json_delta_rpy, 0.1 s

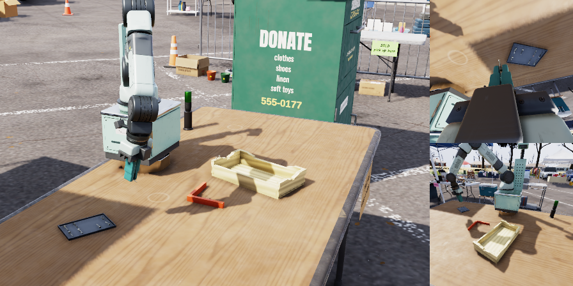R 211 -433 158, -24 3 -97, -15 -99 0, 6. Camera 987 -1631 770, -37 87 -34, 92 39 2

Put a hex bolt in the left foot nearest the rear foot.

{"arm": {"position": {"x": 14.1, "y": 16.1, "z": 5.0}, "rotation": {"roll": 0.2, "pitch": 2.5, "yaw": 3.6}, "grip": 0.00}}
